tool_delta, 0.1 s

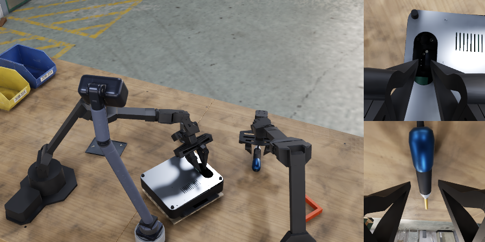R 277 1231 1326, 6 95 30, -98 1 18, 46. L 51 1192 1202, 29 89 -34, -80 3 -60, 20. Camera 1282, -1 63 78, 100 2 0

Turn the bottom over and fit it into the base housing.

R500500500 L498500504498500499505
